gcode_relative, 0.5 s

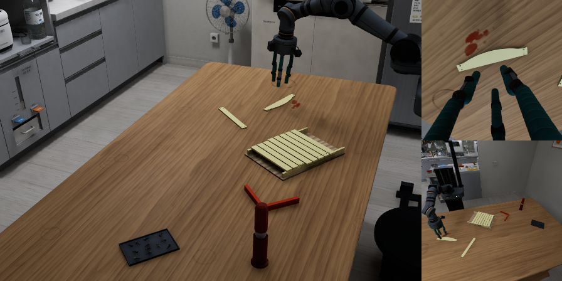R 716 -51 102, 8 0 -100, -15 99 -1, 49. Base. Camera 179 1920 945, 35 -80 -49, -92 -40 -2

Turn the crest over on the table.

G91 G1 X-24.3 Y-45.1 Z-30.2 A-0.4 B2.4 C17.3 S45.6
